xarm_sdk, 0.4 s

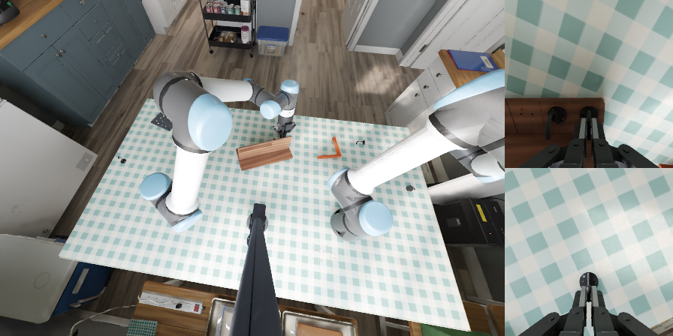R 464 -754 52, 8 16 -98, 91 -42 1, 5. L 488 -78 64, -16 -7 -98, 40 -92 0, 5. Camera -100 9 842, 42 6 -91, 15 -99 0
right.set_servo_cartesian([464.0, -754.4, 51.5, 179.6, -10.3, 65.1])
right.set_gripper_position(47)
left.set_servo_cartesian([487.6, -78.5, 64.2, -179.9, 10.2, 23.5])
left.set_gripper_position(48)

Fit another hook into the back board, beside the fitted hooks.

right.set_servo_cartesian([466.1, -746.9, 65.8, 179.2, -9.8, 66.2])
right.set_gripper_position(0)
left.set_servo_cartesian([487.5, -78.3, 66.9, -179.9, 10.2, 23.5])
left.set_gripper_position(199)
